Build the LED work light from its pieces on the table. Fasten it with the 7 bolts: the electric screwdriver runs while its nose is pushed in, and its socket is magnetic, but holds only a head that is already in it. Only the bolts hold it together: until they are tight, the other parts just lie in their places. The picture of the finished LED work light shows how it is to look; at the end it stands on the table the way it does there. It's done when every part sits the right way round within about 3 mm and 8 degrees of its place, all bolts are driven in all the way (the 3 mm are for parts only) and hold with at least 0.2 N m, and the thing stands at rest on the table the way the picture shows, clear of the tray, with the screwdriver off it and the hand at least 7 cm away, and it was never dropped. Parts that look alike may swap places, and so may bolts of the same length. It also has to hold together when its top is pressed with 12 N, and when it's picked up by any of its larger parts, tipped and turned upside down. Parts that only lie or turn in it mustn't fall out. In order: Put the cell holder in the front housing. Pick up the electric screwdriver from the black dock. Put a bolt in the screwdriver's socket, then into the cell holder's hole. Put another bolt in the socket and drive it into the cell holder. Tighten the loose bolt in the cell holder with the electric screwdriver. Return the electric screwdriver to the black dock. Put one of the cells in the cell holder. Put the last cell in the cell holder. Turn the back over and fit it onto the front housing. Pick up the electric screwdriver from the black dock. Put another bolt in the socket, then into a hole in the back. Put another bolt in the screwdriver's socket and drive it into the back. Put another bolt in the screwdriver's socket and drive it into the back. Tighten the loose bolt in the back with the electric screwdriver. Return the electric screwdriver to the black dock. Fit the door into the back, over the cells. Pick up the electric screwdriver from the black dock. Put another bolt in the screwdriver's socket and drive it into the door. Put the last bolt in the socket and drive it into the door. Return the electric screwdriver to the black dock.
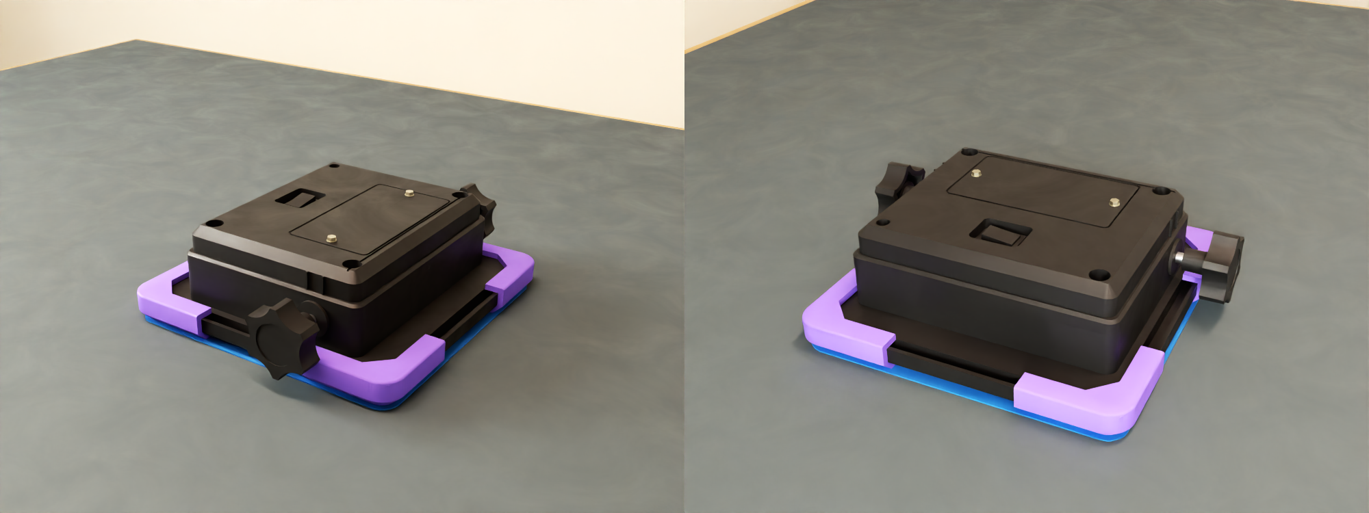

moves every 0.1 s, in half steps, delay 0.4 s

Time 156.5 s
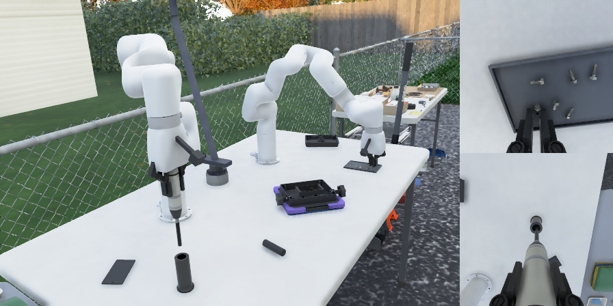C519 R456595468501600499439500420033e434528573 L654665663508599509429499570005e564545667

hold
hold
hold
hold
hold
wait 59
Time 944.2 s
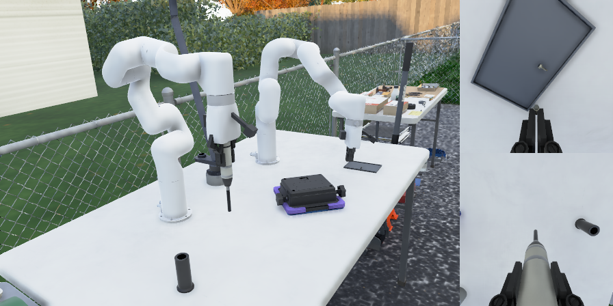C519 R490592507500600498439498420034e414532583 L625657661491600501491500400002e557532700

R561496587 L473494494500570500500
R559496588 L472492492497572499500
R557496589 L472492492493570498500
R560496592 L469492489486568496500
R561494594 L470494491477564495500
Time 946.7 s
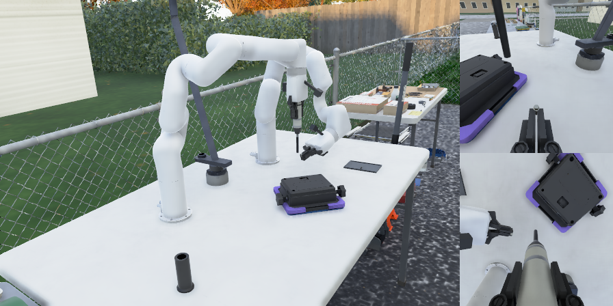C519 R562593630500600499439499421034e468536580 L570645647420529447445500583002e568536699

hold
R501498502
hold
hold
hold
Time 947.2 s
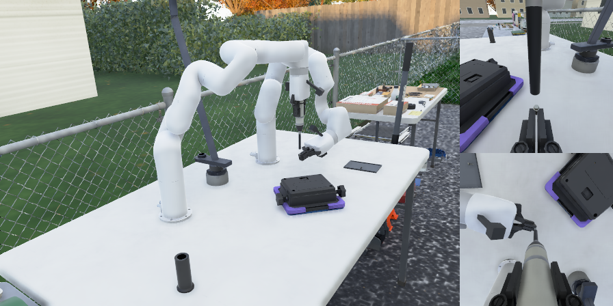C519 R566595645500600499439499421034e479543586 L569645647418527449447500585002e570537698

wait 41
R500504500
R499510498
R499516498
R499516498
R497514499
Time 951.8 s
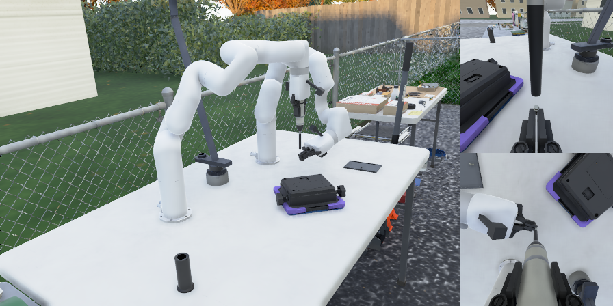C519 R566595645500600499439499421034e479543586 L569645647418527449447500585002e570537698

R497512499 L500498500
R500506500
R501504502
R501504502
hold
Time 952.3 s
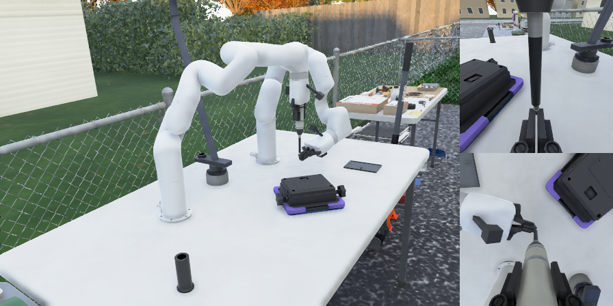C519 R566600645500600499439499421034e478543585 L569645647418527449447500585002e570537698

hold
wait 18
R500500500500516500500
R500500500500540500500
R500500500500558500500
R500500500500564500500
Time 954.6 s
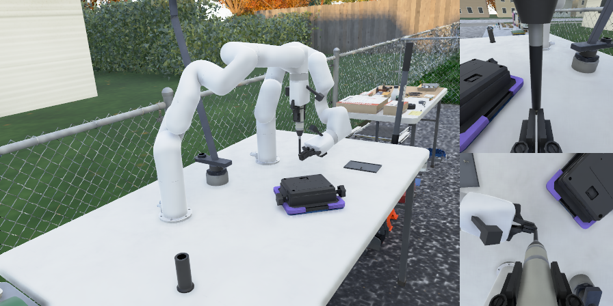C519 R566601645500600499439499421034e478543585 L569645647419527449447500585002e570537698

R500500500500566500500
R501500502500568500500
R501500502500568500500
R501500502499570498500
R501500502500572500500
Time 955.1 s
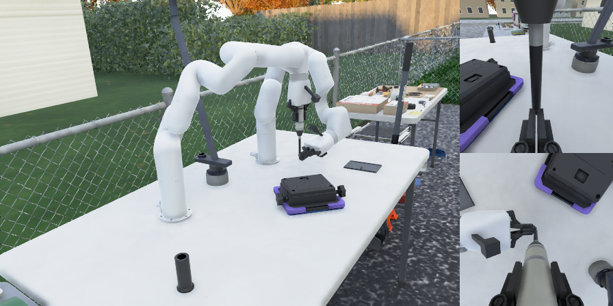C519 R566601645500600500415499447034e477542586 L569645647418527449447500585002e570537698

R500500500500572500500
R500500500500542500500
R500500500500498500500
R500500500500478500500
R499500498500484500500
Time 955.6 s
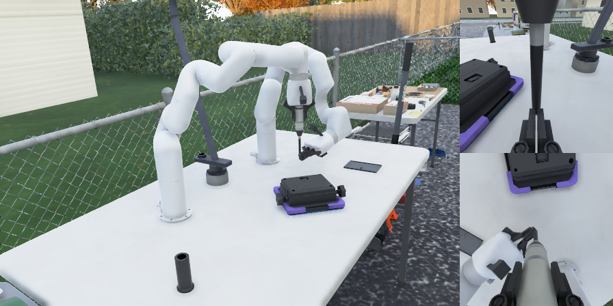C519 R566601645500600500400500507034e476542588 L569645647418527449447500585002e570537698

hold
R500498500
hold
R500498500
hold
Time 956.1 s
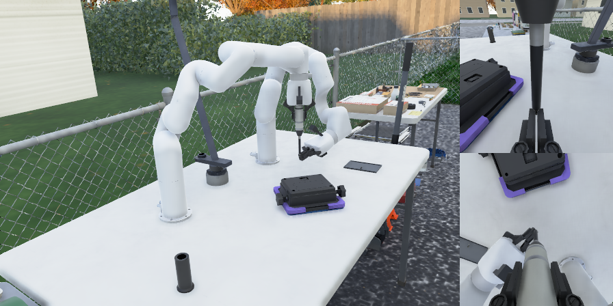C519 R566601645499600500401499516034e476542588 L569645647419527449447500585002e570537698

hold
hold
R500498500
hold
hold
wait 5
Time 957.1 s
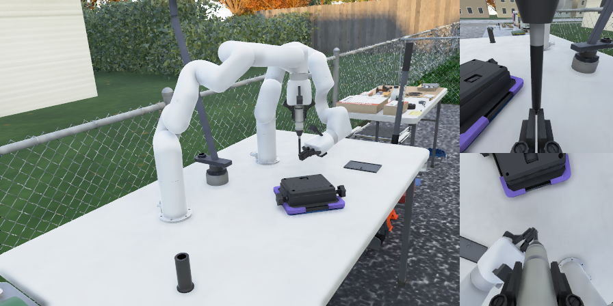C519 R566601645499600500401499515034e476542588 L569645647418527449447500585002e570537698

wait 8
R500498500500498500500
R500498500500482500500
R499500498500460500500
R499500498500444500500
R499500498500436500500
R499498498500432500500
R499498498500434500500
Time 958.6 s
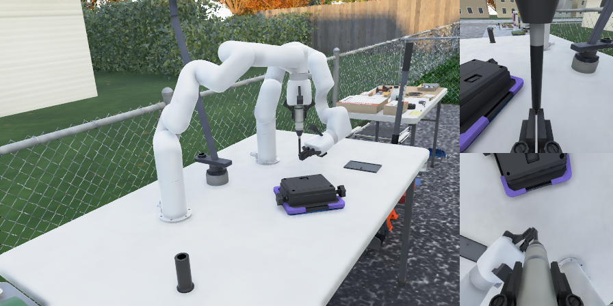C519 R566601645500600500401500511034e476542588 L569645647418527449447500585002e570537698

R500498500498430501500
R500498500498428501500
R500498500500428500500
R501498497500430500500
hold
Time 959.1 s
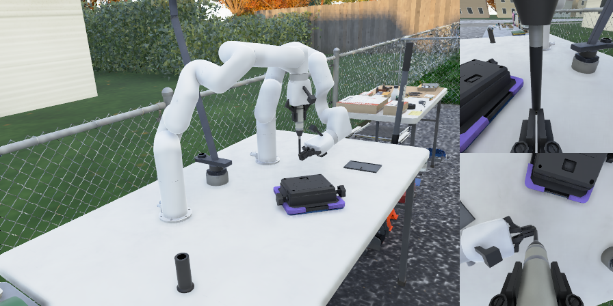C519 R566601645500600500410500456034e477542586 L569645647418527449447500585002e570537698

R500498500500500500500
R499500498500522500500
R500498500500516500500
hold
R500496500
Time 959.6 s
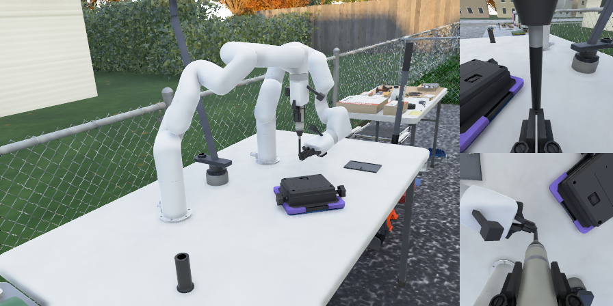C519 R566601645500600499448499414034e478542585 L569645647418527449447500585002e570537698

hold
hold
hold
hold
hold
hold
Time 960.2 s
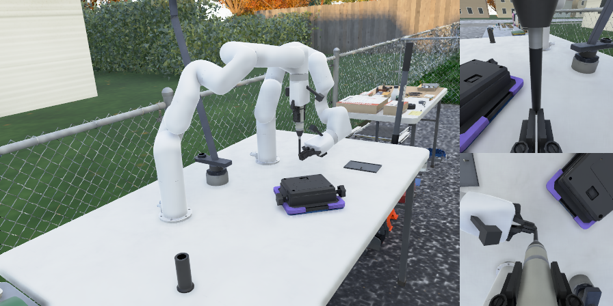C519 R566601645500600500440499420034e478542585 L569645647418527449447500585002e570537698

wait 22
L500502500499500498505
hold
L500500500500500500504
hold
hold
R500496500
R500492500
R501484496
R502478487
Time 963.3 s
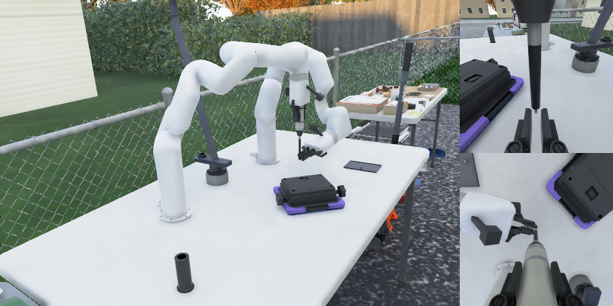C519 R566601645500600500440499420034e478542586 L569645647419527449447500585011e570537698

R506474468
R510478446
R516488421
R520496403
R521508392
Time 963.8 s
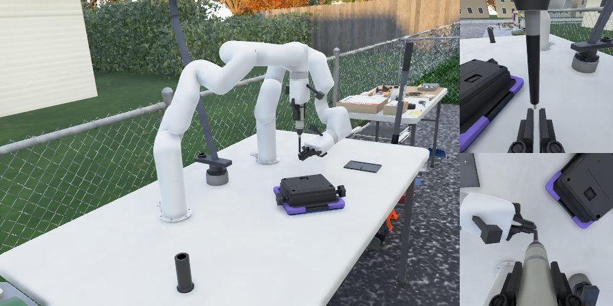C519 R566598643500600500440500420034e477542585 L569645647419527449447500585006e570537698

R518514389
R517518391
R518518391
R518522391498502501500
R518526397
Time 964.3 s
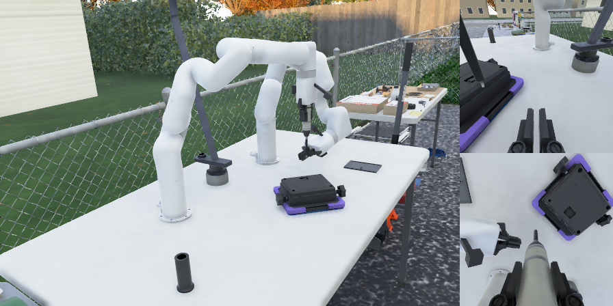C519 R570596623500600500440500420034e474539579 L569645647419527449447500585006e570537698

R515526411
R511522425
R507512451
R504504473
R502500487
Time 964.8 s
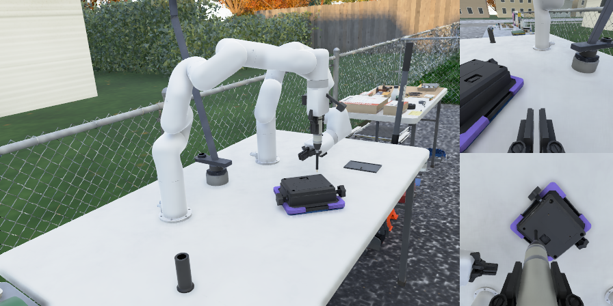C519 R575602596499600499439499421034e471537573 L569645647419527449447500585006e570537698

hold
hold
hold
hold
hold
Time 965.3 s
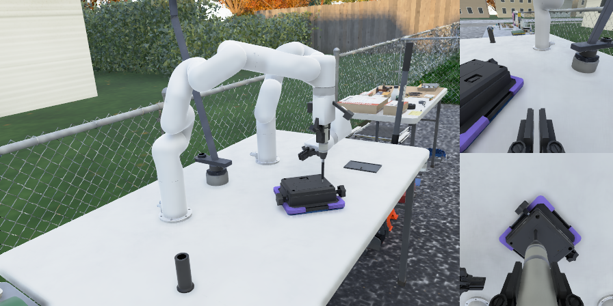C519 R577606584499600499439499421034e472538570 L569645647419527449447500585006e570537698

hold
hold
hold
hold
hold
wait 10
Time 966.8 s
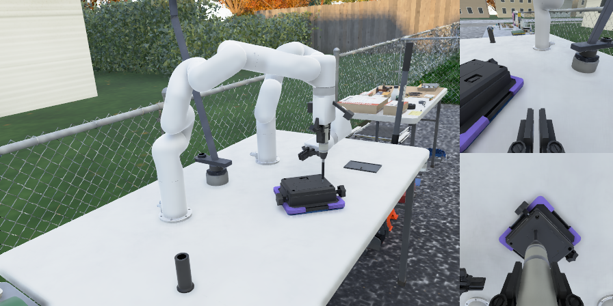C519 R577606584499600499439499421034e472538570 L569645647419527449447500585006e570537698

hold
hold
hold
hold
hold
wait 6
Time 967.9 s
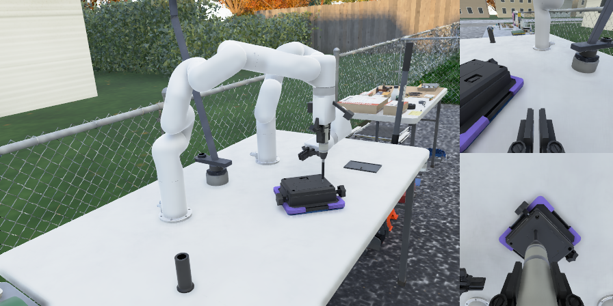C519 R577606584499600499439499421034e472538570 L569645647419527449447500585006e570537698

hold
hold
hold
hold
hold
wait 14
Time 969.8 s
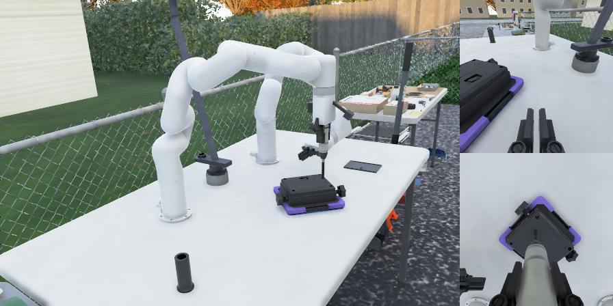C519 R577606584499600499439499421034e472538570 L569645647419527449447500585006e570537698

hold
hold
hold
hold
hold
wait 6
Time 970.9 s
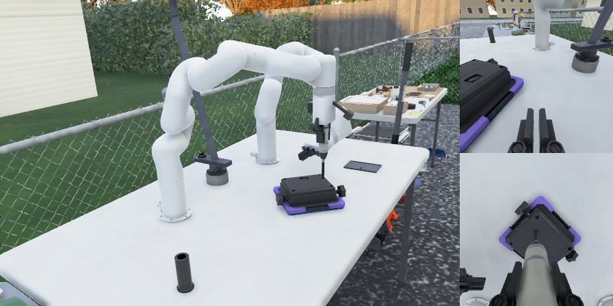C519 R577606584499600499439499421034e472538570 L569645647419527449447500585006e570537698

hold
hold
hold
hold
hold
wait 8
